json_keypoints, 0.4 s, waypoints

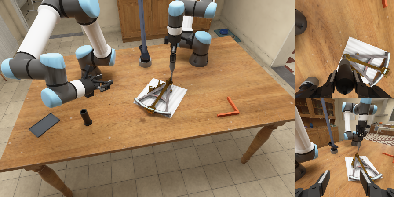R 485 -271 1048, -67 66 -35, 70 71 1, 68. L 294 131 1004, 0 1 -100, 95 -31 0, 37. Camera 1204 -166 1625, -69 10 -72, 17 98 -3
{"right": {"points": [565.2, -350.5, 1089.3, 454.3, -302.8, 1047.2, 516.3, -239.8, 1047.8]}, "left": {"points": [293.8, 129.4, 1123.9, 320.9, 121.8, 1003.9, 267.1, 139.6, 1004.0]}}

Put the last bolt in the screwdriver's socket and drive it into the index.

{"left": {"points": [292.7, 130.5, 1119.5, 315.6, 124.2, 999.6, 271.0, 139.0, 999.5]}}
